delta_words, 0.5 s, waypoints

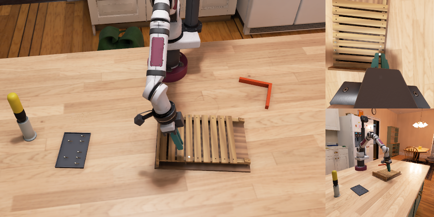R 54 891 665, 30 95 -1, -5 0 -100, 6. Camera 995, 0 74 68, 100 0 0

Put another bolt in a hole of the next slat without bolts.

R right 51 down 32 near 5 tipright 7 close 2
